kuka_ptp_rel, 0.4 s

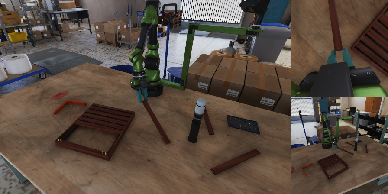R joints -14 -4 -5 141 10 40 -78, 261 86 106, 13 23 -96, 87 -50 -1, 25. Camera 871 459 586, -72 -42 -54, -51 86 1

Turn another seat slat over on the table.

PTP_REL {A1 -3.41, A2 13.37, A3 1.44, A4 -0.76, A5 -10.36, A6 -8.68, A7 16.63}
GRIP(22.7)
